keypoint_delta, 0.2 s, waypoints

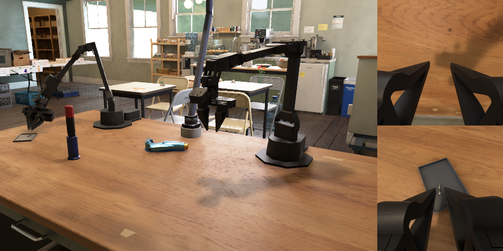R -758 412 1456, -12 71 -70, -99 -1 15, 14. L 77 278 993, -1 100 0, 84 1 -54, 34. Camera 450, 0 26 96, 100 0 0

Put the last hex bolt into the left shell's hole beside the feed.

R500506496500499501500499501 L500500500500500500500500500
